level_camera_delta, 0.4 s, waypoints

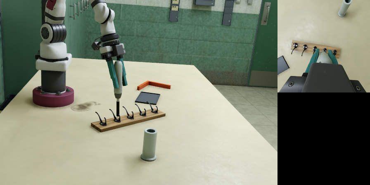R -40 335 1128, 29 94 -19, -71 8 -70, 30. Camera 1252, 2 31 95, 100 -8 0

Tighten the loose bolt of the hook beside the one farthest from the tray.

R511497502493500506470
